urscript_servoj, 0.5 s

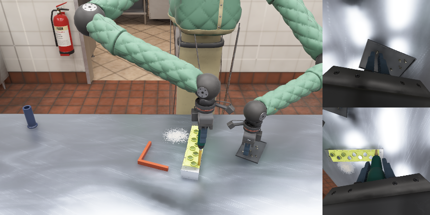R joints 80 32 -101 94 -100 74 -26, 794 -85 194, 0 0 -100, 100 0 0, 34. L joints 41 36 -70 99 50 -84 127, 679 131 15, 1 0 -100, -93 36 -1, 11. Torso joints 848. Base. Camera 1618 -223 877, -83 -1 -56, -1 100 0
servoj([1.3957, 0.5610, -1.7592, 1.6362, -1.7465, 1.2942, -0.4553]) # right
rq_move(176) # right
servoj([0.7167, 0.6305, -1.2221, 1.7253, 0.8753, -1.4661, 2.2082]) # left
rq_move(230) # left
set_torso([0.848])
set_base([0.000, 0.000, 0.0000])

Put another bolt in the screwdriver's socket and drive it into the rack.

servoj([1.3931, 0.5616, -1.7611, 1.6381, -1.7570, 1.2858, -0.4518]) # right
rq_move(255) # right
rq_move(255) # left
set_base([0.000, 0.000, -0.0001])
